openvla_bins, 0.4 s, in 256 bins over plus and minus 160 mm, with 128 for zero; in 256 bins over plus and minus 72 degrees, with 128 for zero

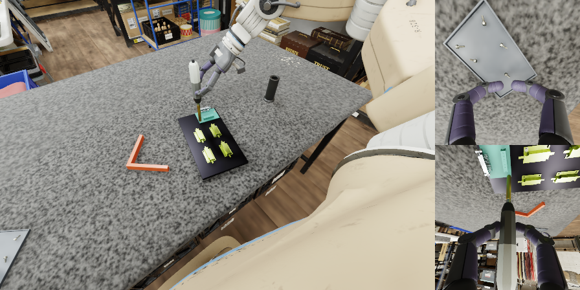R -62 -176 567, -65 59 49, 25 76 -60, 20, tips 0 -18 145, 0 19 146. L -528 299 382, 0 61 80, 84 43 -33, 11, tips 0 14 130, 0 -14 131. Base. Head -37 52. Camera 512, 0 -61 -79

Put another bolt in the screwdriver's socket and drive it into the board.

127 128 130 128 128 128 10 128 128 128 128 128 128 128 128 128 128 128 128 24 128 128 128 128 128 128 128 128 128 128 128
